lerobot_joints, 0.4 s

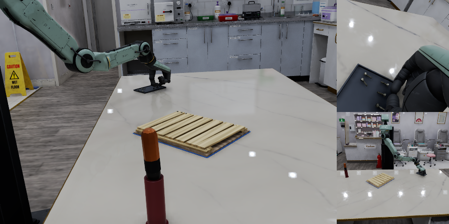R joints -61 36 61 -1 -57 14, 417 667 14, -9 11 -99, 64 77 3, 0, tips 22 44 129, 25 68 131, 8 52 90, -13 48 80. Torso joints 587. Base. Camera 870 -999 445, -23 92 -32, 97 22 -5
{"j1.pos": -61.3, "j2.pos": 35.6, "j3.pos": 61.1, "j4.pos": -0.9, "j5.pos": -57.3, "j6.pos": 13.6, "grip.pos": 0, "thumb_x.pos": 21.9, "thumb_y.pos": 44.3, "thumb_z.pos": 128.8, "index_x.pos": 24.5, "index_y.pos": 68.0, "index_z.pos": 130.8, "middle_x.pos": 8.2, "middle_y.pos": 52.2, "middle_z.pos": 89.6, "ring_x.pos": -13.4, "ring_y.pos": 48.3, "ring_z.pos": 79.6, "t1.pos": 586.6, "forward.pos": 0.0, "left.pos": 0.0, "turn_left.pos": 0.0}

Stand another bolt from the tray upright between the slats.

{"j1.pos": -60.9, "j2.pos": 36.5, "j3.pos": 58.0, "j4.pos": 4.2, "j5.pos": -55.0, "j6.pos": 6.3, "grip.pos": 0, "thumb_x.pos": 21.9, "thumb_y.pos": 44.3, "thumb_z.pos": 128.8, "index_x.pos": 23.9, "index_y.pos": 68.4, "index_z.pos": 130.5, "middle_x.pos": 8.1, "middle_y.pos": 52.0, "middle_z.pos": 89.1, "ring_x.pos": -13.4, "ring_y.pos": 48.3, "ring_z.pos": 79.7, "t1.pos": 586.6, "forward.pos": 0.0, "left.pos": 0.0, "turn_left.pos": 0.0}
